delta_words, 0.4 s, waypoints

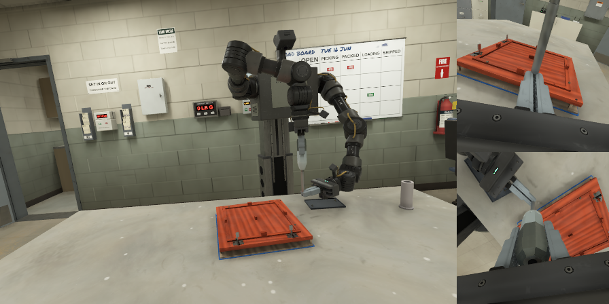R 272 155 822, 0 100 0, -27 0 -96, 34. L 281 333 824, -95 8 -31, -31 0 95, 2. Base. Camera 428, -1 16 99, 100 9 0

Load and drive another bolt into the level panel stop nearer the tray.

R up 2 away 1 close 10 L up 2 tipaway 0 open 1 B500500500
